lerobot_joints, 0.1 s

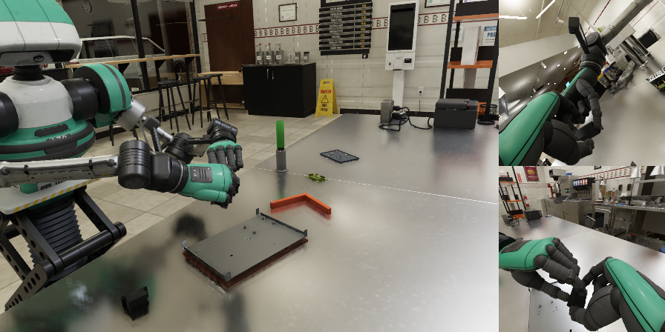R joints 92 28 -86 70 123 -40 0, 620 50 189, -26 60 -75, 83 55 15, 17, tips 16 25 124, 16 68 125, 7 45 63, -10 43 56, -22 42 51. L joints 41 32 -24 100 78 -43 -37, 610 62 195, 44 -50 -75, -41 63 -66, 16, tips 15 -25 124, 15 -69 126, 7 -43 74, -10 -40 66, -21 -40 59. Torso joints 206. Base. Camera 1054 -490 484, -52 79 -32, 84 54 -6
{"right_j1.pos": 91.9, "right_j2.pos": 27.7, "right_j3.pos": -85.7, "right_j4.pos": 69.7, "right_j5.pos": 123.4, "right_j6.pos": -39.6, "right_j7.pos": -0.2, "right_grip.pos": 17, "right_thumb_x.pos": 15.6, "right_thumb_y.pos": 24.6, "right_thumb_z.pos": 124.2, "right_index_x.pos": 15.8, "right_index_y.pos": 67.7, "right_index_z.pos": 124.7, "right_middle_x.pos": 6.8, "right_middle_y.pos": 44.7, "right_middle_z.pos": 62.7, "right_ring_x.pos": -10.0, "right_ring_y.pos": 43.2, "right_ring_z.pos": 55.9, "right_little_x.pos": -22.0, "right_little_y.pos": 41.9, "right_little_z.pos": 50.8, "left_j1.pos": 41.1, "left_j2.pos": 31.5, "left_j3.pos": -24.3, "left_j4.pos": 100.3, "left_j5.pos": 78.1, "left_j6.pos": -42.9, "left_j7.pos": -36.7, "left_grip.pos": 16, "left_thumb_x.pos": 15.2, "left_thumb_y.pos": -25.4, "left_thumb_z.pos": 124.0, "left_index_x.pos": 15.0, "left_index_y.pos": -69.0, "left_index_z.pos": 125.7, "left_middle_x.pos": 6.6, "left_middle_y.pos": -43.1, "left_middle_z.pos": 74.4, "left_ring_x.pos": -9.6, "left_ring_y.pos": -40.5, "left_ring_z.pos": 65.7, "left_little_x.pos": -21.2, "left_little_y.pos": -39.6, "left_little_z.pos": 59.1, "t1.pos": 205.9, "forward.pos": 0.0, "left.pos": 0.0, "turn_left.pos": 0.0}

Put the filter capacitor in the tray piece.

{"right_j1.pos": 91.9, "right_j2.pos": 27.7, "right_j3.pos": -85.7, "right_j4.pos": 69.7, "right_j5.pos": 123.4, "right_j6.pos": -39.6, "right_j7.pos": -0.3, "right_grip.pos": 1, "right_thumb_x.pos": 16.8, "right_thumb_y.pos": 40.5, "right_thumb_z.pos": 120.2, "right_index_x.pos": 17.6, "right_index_y.pos": 52.4, "right_index_z.pos": 120.0, "right_middle_x.pos": 6.8, "right_middle_y.pos": 44.4, "right_middle_z.pos": 63.3, "right_ring_x.pos": -10.1, "right_ring_y.pos": 42.8, "right_ring_z.pos": 56.1, "right_little_x.pos": -21.3, "right_little_y.pos": 41.1, "right_little_z.pos": 51.5, "left_j1.pos": 41.2, "left_j2.pos": 30.8, "left_j3.pos": -24.8, "left_j4.pos": 99.4, "left_j5.pos": 77.9, "left_j6.pos": -42.3, "left_j7.pos": -37.5, "left_grip.pos": 16, "left_thumb_x.pos": 15.1, "left_thumb_y.pos": -25.3, "left_thumb_z.pos": 123.9, "left_index_x.pos": 15.2, "left_index_y.pos": -68.9, "left_index_z.pos": 124.9, "left_middle_x.pos": 6.5, "left_middle_y.pos": -43.3, "left_middle_z.pos": 73.9, "left_ring_x.pos": -10.4, "left_ring_y.pos": -40.3, "left_ring_z.pos": 65.6, "left_little_x.pos": -21.0, "left_little_y.pos": -39.5, "left_little_z.pos": 59.1, "t1.pos": 205.9, "forward.pos": 0.0, "left.pos": 0.0, "turn_left.pos": 0.0}
